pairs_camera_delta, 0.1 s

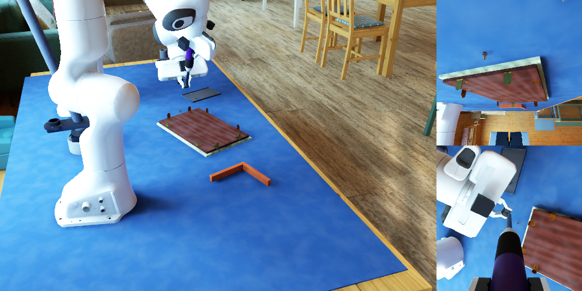R -99 -340 1602, -13 52 84, 74 62 -27, 31. L -129 -243 1782, 22 94 -26, 96 -15 25, 1. Camera 758, -2 -87 -49

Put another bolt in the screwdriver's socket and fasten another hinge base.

R: position x=-1 y=+1 z=+1 rotation rx=+0.1 ry=+0.1 rz=-0.1 grip=-31 | L: position x=+1 y=-3 z=-4 rotation rx=-0.2 ry=-0.1 rz=+0.1 grip=-1
